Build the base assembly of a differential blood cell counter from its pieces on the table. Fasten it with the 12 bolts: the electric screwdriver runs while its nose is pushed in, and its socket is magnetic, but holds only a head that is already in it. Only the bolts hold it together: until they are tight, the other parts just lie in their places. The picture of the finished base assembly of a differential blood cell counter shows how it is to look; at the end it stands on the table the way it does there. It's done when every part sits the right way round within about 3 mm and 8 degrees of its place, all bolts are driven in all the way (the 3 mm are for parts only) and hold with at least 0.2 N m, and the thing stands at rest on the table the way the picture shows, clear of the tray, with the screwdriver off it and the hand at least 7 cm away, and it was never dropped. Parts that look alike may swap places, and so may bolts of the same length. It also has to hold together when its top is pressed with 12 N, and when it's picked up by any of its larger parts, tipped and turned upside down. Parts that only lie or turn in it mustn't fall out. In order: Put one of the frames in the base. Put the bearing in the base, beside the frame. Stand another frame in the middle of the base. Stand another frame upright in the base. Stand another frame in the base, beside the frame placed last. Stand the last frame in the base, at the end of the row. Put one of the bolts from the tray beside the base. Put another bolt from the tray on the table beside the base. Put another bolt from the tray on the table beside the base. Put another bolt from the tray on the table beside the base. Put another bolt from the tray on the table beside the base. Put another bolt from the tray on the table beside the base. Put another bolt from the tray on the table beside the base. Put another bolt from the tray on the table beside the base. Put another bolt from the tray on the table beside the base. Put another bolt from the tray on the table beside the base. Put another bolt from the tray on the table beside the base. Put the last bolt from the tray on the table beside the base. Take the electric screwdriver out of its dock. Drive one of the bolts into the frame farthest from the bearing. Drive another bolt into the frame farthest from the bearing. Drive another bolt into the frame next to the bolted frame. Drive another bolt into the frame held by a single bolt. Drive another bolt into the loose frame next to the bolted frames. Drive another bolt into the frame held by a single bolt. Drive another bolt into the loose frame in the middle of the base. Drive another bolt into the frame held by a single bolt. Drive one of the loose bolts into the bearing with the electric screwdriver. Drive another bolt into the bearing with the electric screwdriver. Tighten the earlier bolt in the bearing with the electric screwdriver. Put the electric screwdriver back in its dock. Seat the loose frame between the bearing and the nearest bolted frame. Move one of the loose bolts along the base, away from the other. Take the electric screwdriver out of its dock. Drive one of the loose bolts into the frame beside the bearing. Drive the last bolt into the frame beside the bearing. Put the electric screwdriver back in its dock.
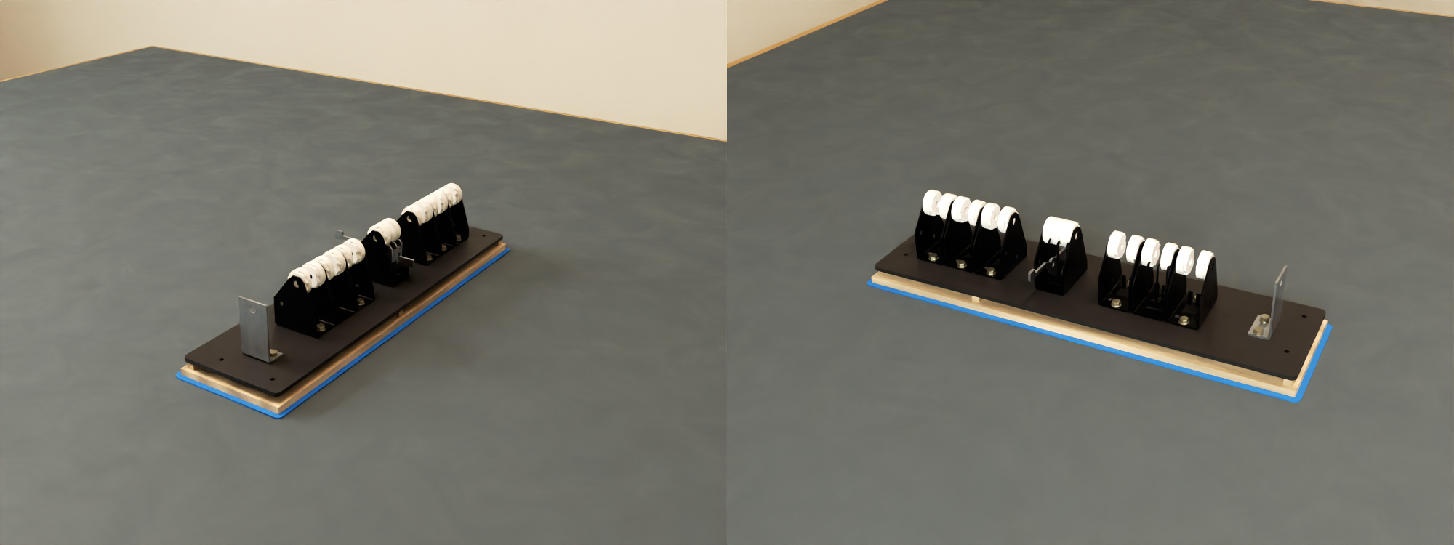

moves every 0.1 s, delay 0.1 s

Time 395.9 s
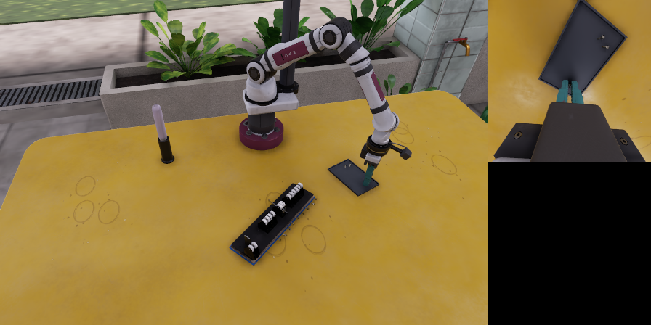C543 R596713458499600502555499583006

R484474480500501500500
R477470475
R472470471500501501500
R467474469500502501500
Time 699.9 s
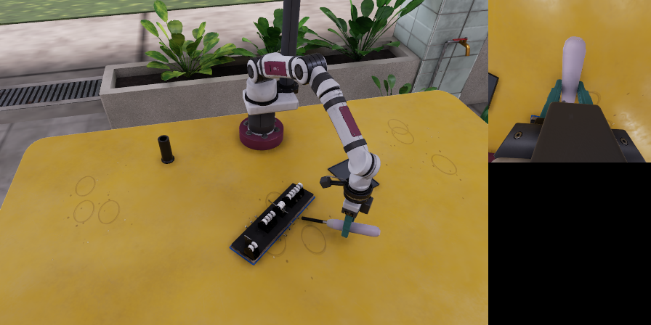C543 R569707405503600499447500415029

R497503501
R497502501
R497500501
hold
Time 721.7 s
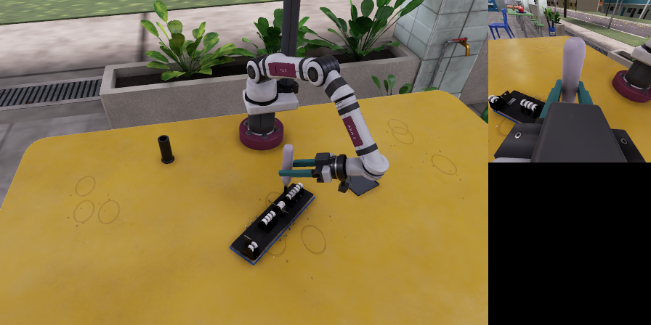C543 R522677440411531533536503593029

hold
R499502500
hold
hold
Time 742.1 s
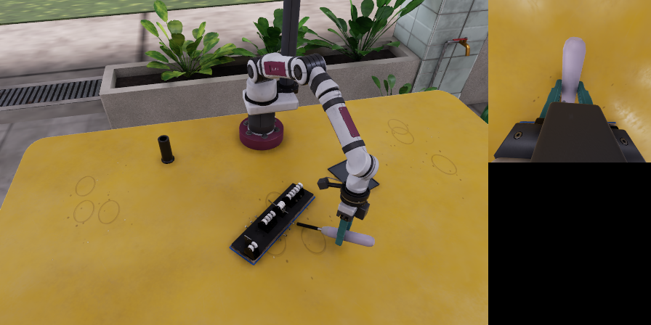C543 R563707397496599488439488422029

R496501501
R497501501
hold
R499500501
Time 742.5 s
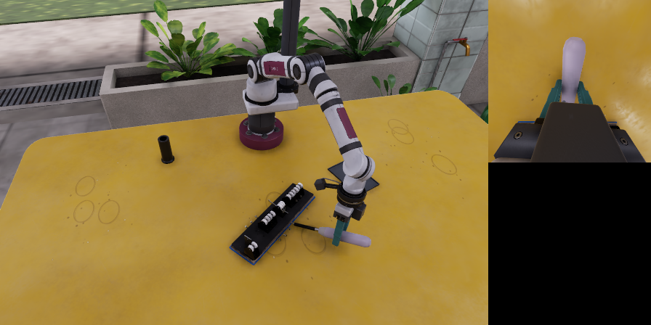C543 R562708398495599488439488422029

hold
R499500501
R499500501
R498500501
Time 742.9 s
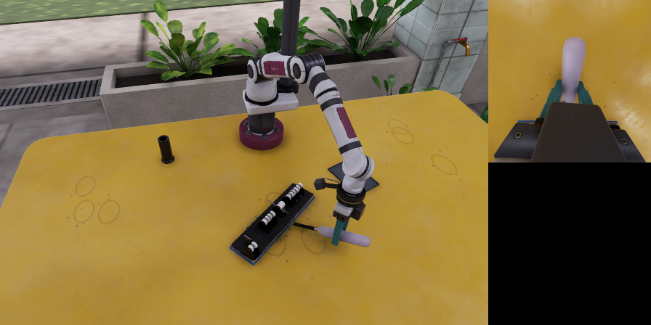C543 R561708398495599488439487422029

R497500501
R497500502
hold
R499500500
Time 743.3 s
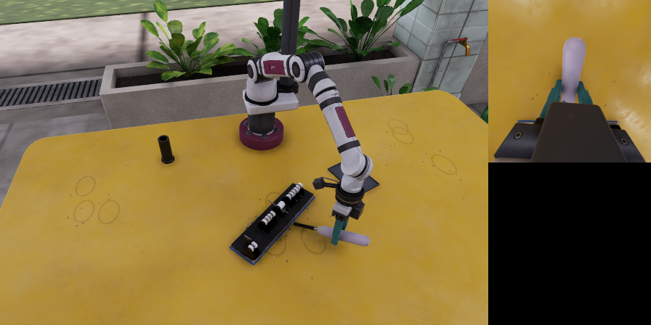C543 R561708398496599487439488422029

R500499499
R502498498
R505497497
R508496496
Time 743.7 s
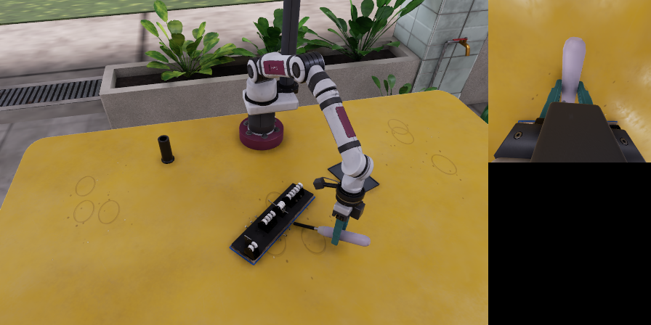C543 R561708398496599488439488422029

R508496495
R506497496499499500500
hold
R500499500
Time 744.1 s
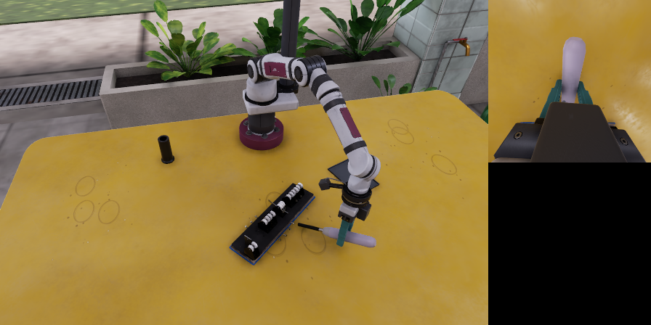C543 R565706396496599487439487422029

hold
hold
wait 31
R501499503499499501500
R502499506496497503500
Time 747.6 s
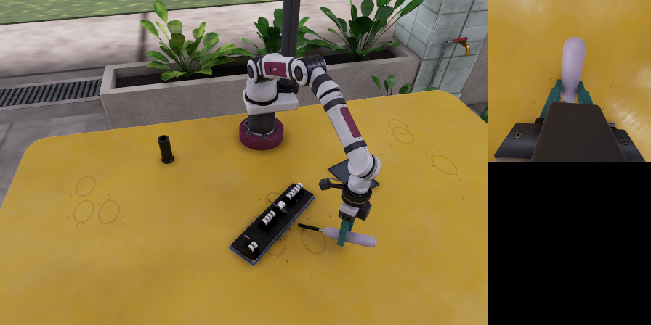C543 R565706396496599487440487421029

R502499508494496503500
R502498509495496503500
R502498506497497502500
hold
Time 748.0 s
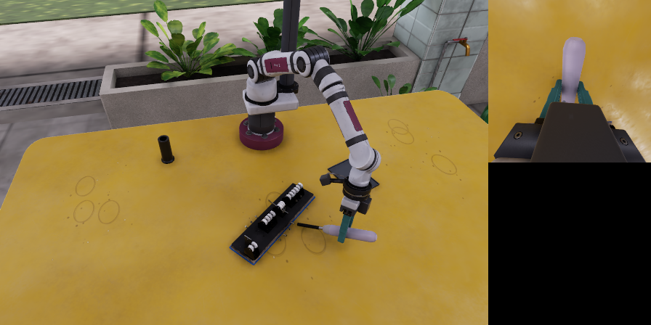C543 R565706399493598479444479420029

R500499501
hold
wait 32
R499500500
R498502501
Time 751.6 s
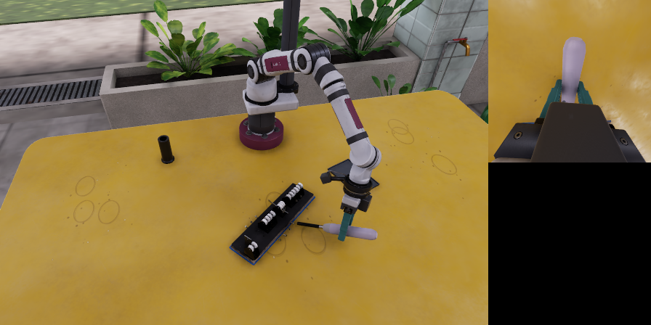C543 R565706400492597478445478419029

R496504502
R496503502
R496501502
hold
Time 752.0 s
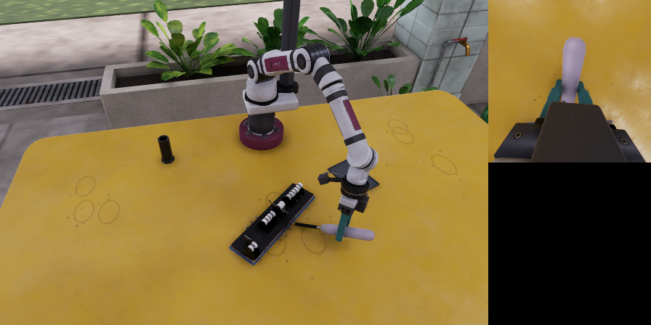C543 R564708401492597479445478419029

R498500500
hold
R499500501
R499500501
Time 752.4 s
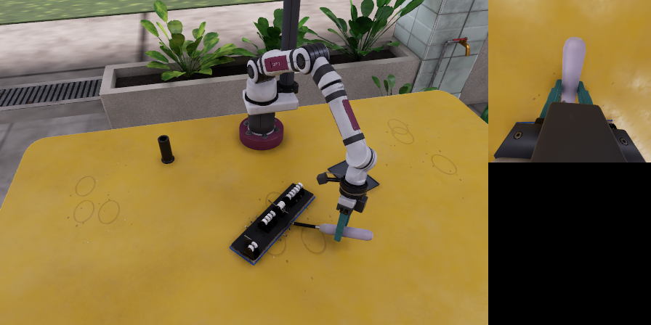C543 R563708401492597479445478419029

R498500501
hold
R497501501
R497501501
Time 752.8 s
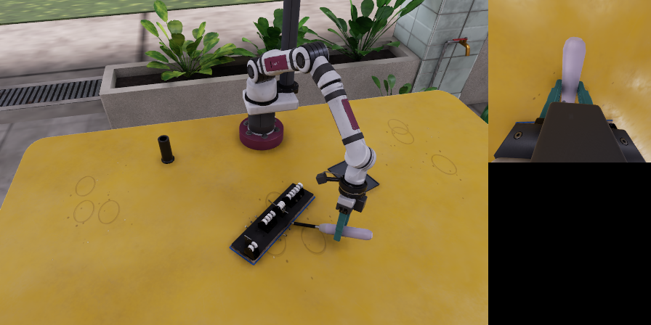C543 R563708401492597479445478419029

hold
R499499501
R501499500
R504498498
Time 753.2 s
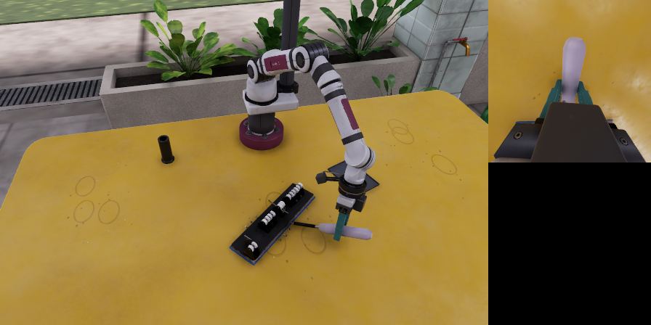C543 R563707401493597478445478419029

R507497497
R509496496
R508497496
hold
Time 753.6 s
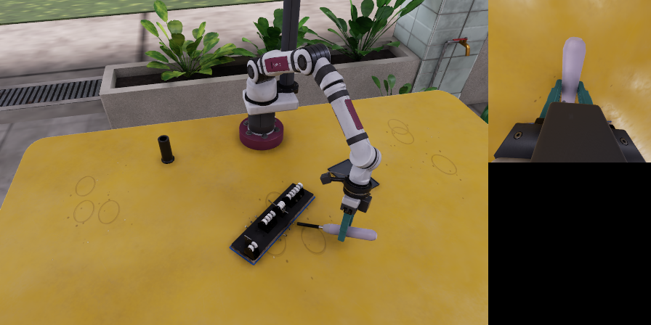C543 R566707399492597479445478419029

R501498499
hold
hold
hold
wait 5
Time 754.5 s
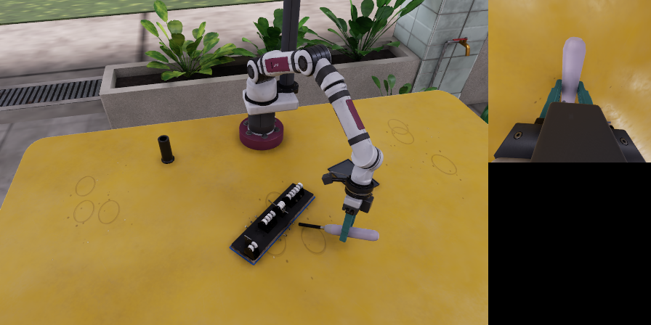C543 R566706399492597479445478419029

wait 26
R500500500503499499500
R500500501506497497500
R499500503509496496500
R499500503511496495500
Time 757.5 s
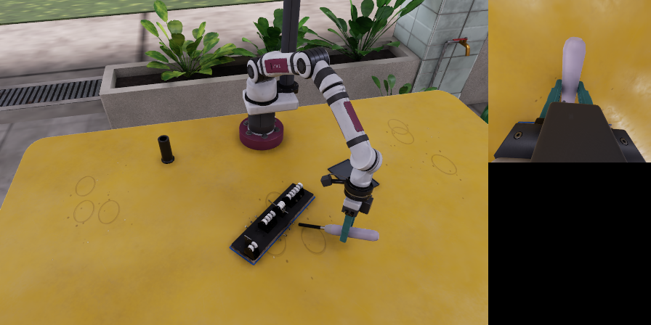C543 R566706399496599484447484417029

R500500503510496494500
R499500502508497495500
hold
hold
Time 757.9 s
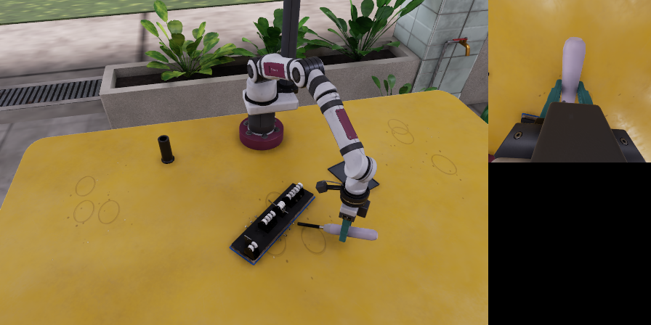C543 R566707401503600498451500413029

R500499500500500500500
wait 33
R499501501
R497503503
R495503503
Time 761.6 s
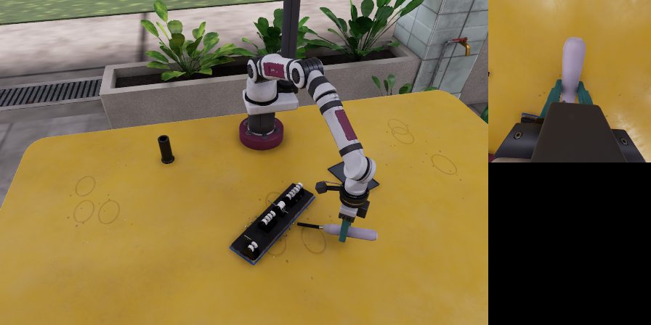C543 R566707401504600498451500413029

R495501502
R497501502
R498501501
hold
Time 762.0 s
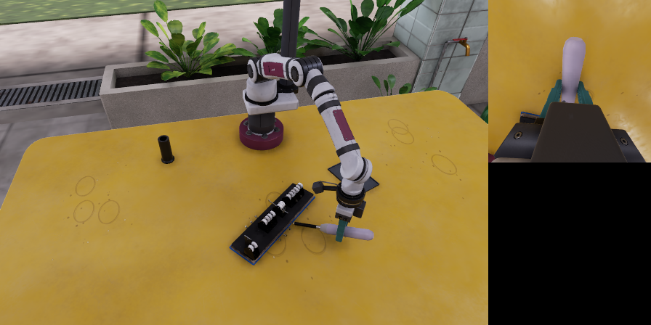C543 R564708402503600498451500413029

R498499500
R498499500
hold
R499500500
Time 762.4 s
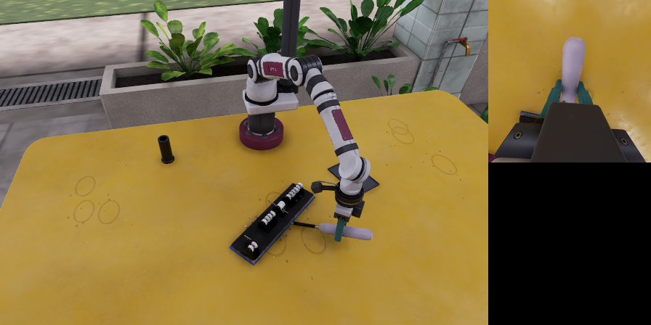C543 R564708402503600498451500413029

R499500501
R498500501
hold
R499500500
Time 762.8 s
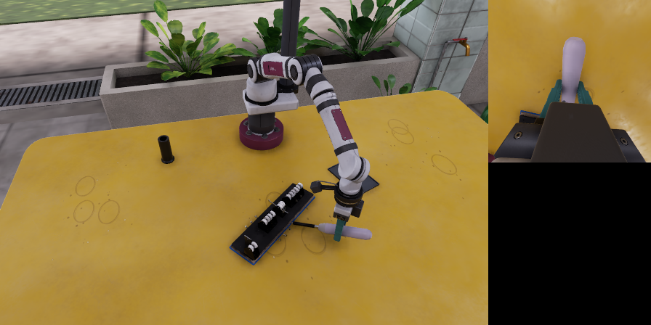C543 R563708402503600498451500413029

R500499499
R503498498
R506497497
R508496496
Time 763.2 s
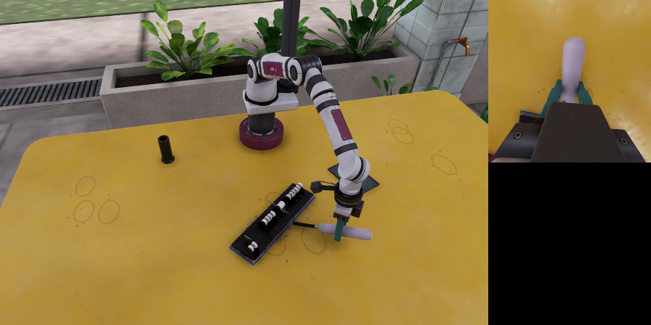C543 R564708402504600498451500413029

R509496496
R507497497
hold
hold
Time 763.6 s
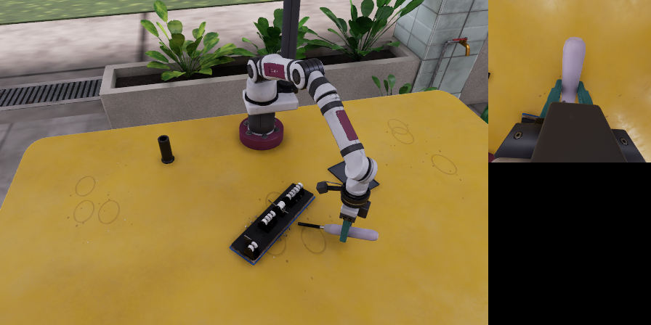C543 R567707401503600498451500413029

hold
hold
hold
hold
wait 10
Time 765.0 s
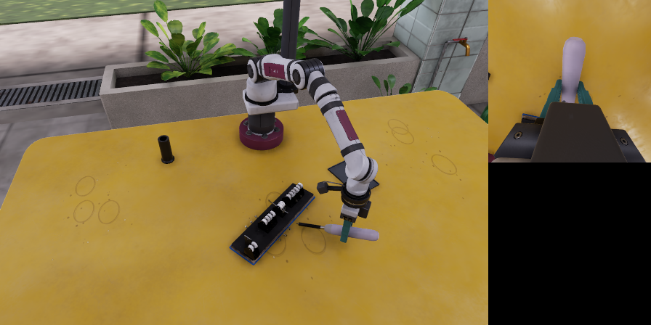C543 R567706400504600498451500413029

hold
hold
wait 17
R498500501
R494502502
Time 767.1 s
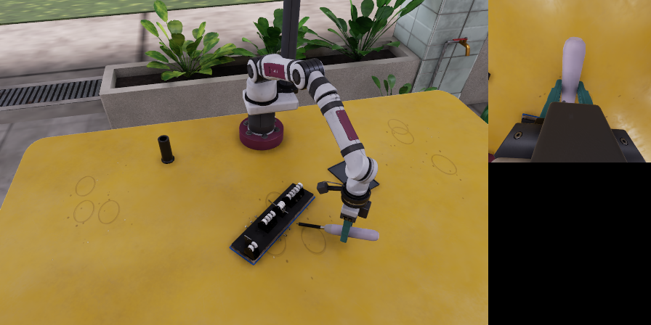C543 R567706400504600498451500413029

R493503503
R494503504
R496501503
R498500502
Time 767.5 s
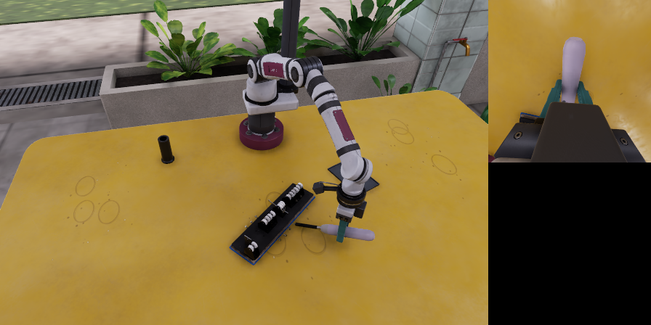C543 R565708402503600498451500413029

R498500501
hold
hold
R499499500
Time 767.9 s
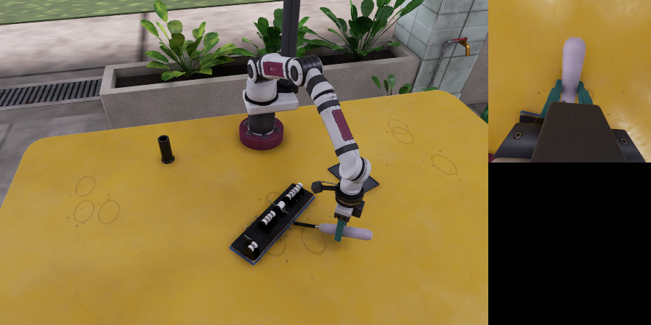C543 R564708402503600498451500413029

hold
R499499500
R499499500
R498500501
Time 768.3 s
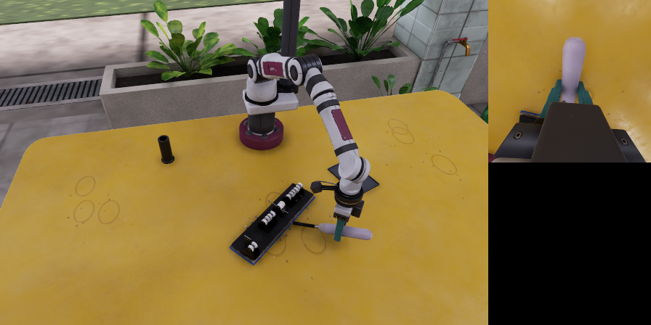C543 R563708402503600498451500413029

hold
R499500501
hold
hold
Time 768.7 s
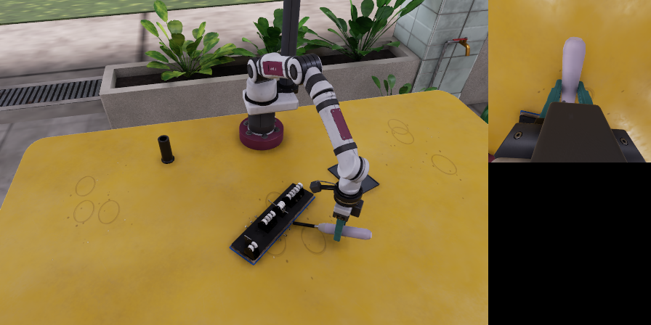C543 R563708402504600498451500413029

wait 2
R499499501
R500498500
R503498499
R506497497
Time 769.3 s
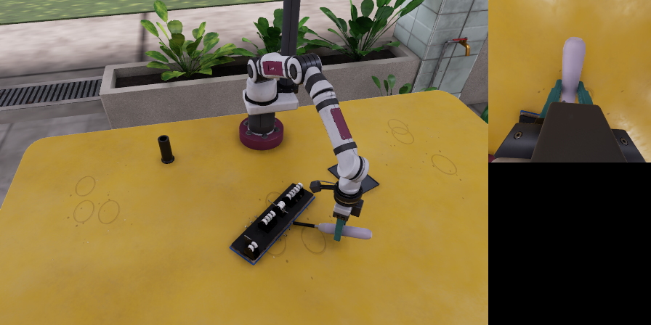C543 R563707402504600498451500413029

R508496495
R509496495
R508497497
hold
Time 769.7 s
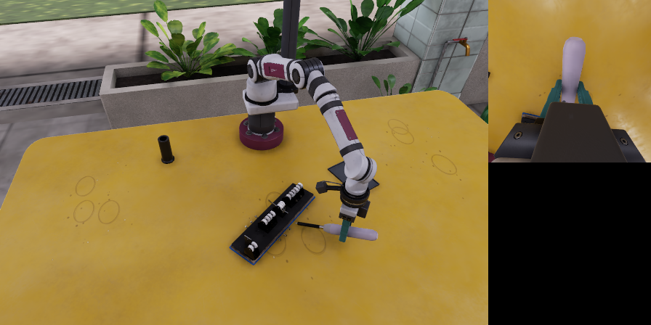C543 R567706401503600498451500413029

hold
hold
hold
hold
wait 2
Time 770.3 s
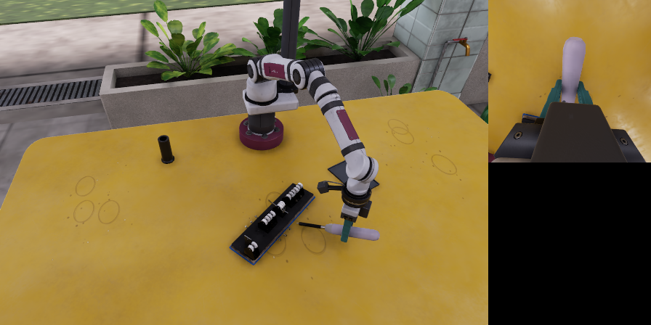C543 R567706400504600498451500413029

hold
hold
hold
hold
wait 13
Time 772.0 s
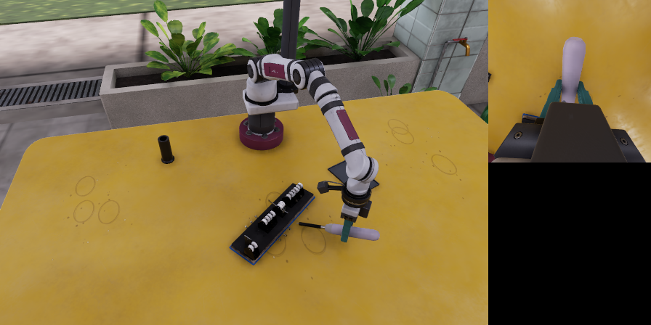C543 R567706400504600498451500413029

hold
hold
hold
hold
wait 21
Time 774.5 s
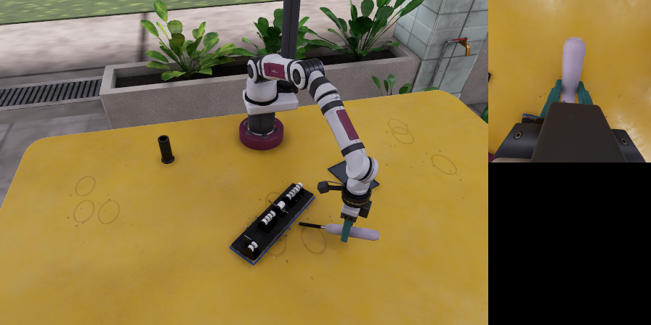C543 R567706400504600498451500413029

hold
hold
hold
hold
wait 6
